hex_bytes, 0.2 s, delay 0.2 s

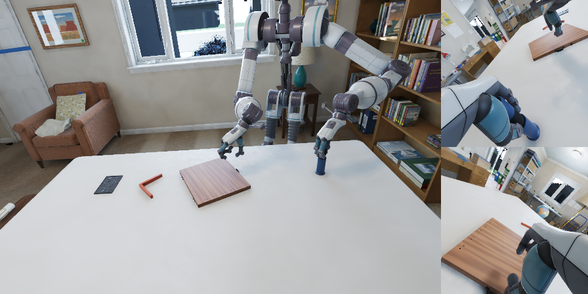R -5 659 1056, -13 99 -5, -90 -14 -41, 29, tips 24 24 133, 25 93 135, 9 54 93. L 443 640 1010, 1 100 0, 73 -1 69, 22, tips 22 -37 153, 34 -79 155, 9 -78 154. Base. Camera 760, -4 49 87, 100 9 0

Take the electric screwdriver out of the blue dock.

800800800800800800C148008008008008008008008008007FE801714800800800F1C80E8047F7800800800800800800800800800
